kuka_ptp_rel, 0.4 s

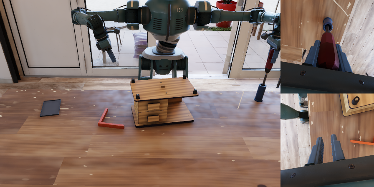R joints 97 74 -89 107 -66 89 -67, 399 -303 264, -7 36 -93, 98 18 0, 18. L joints 85 88 -74 93 -90 101 -85, 376 533 257, 0 1 -100, -100 0 0, 31. Torso joints 391. Base. Camera 1533 -144 753, -85 -1 -53, -2 100 0

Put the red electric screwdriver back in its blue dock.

L: PTP_REL {A1 -5.06, A2 0.63, A3 -3.08, A4 0.62, A5 -0.46, A6 -8.13, A7 0.01}
L: GRIP(0.0)
